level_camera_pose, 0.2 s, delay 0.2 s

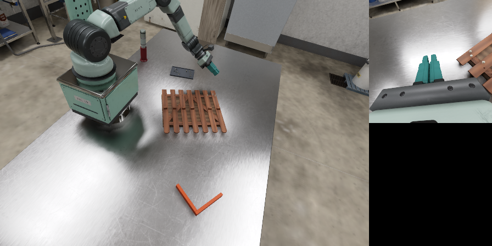R 270 682 1005, 76 56 -31, -38 0 -93, 6. Camera 773, 9 75 65, 99 -12 0
R568671501576556469462500407006

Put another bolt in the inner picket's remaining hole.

R562671489573540445440500420000
